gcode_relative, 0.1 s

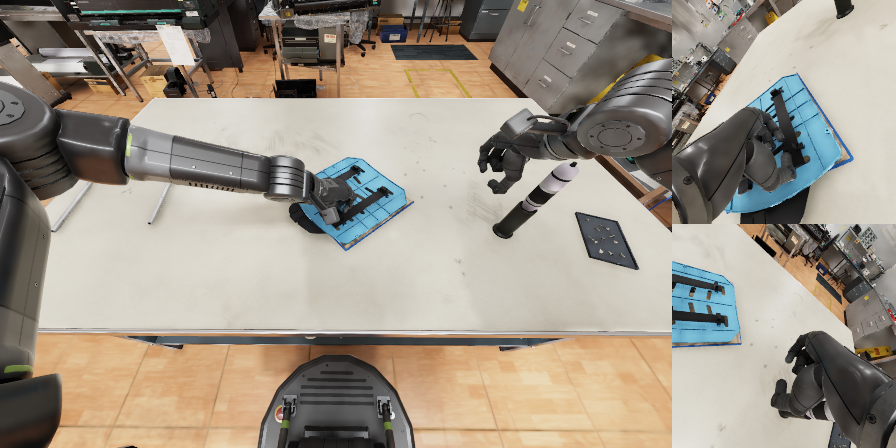R 500 -300 932, 0 0 -100, 100 0 0, 16, tips 17 26 106, 17 69 108, 6 43 74, -10 40 66, -21 39 60. L 519 -4 789, 5 -6 -100, -67 74 -8, 9, tips 18 -29 106, 17 -64 108, 7 -43 74, -10 -42 64, -21 -39 58. Base. Camera 158 -1 1250, 59 1 -81, 1 -100 0

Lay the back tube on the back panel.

T1 G91 G1 X0.0 Y0.0 Z0.0 A0.0 B0.0 C0.0 S16.2
T2 G91 G1 X1.1 Y1.2 Z3.5 A0.0 B0.0 C0.0 S9.6
T2 M100 (ring) 0.0 2.0 1.1
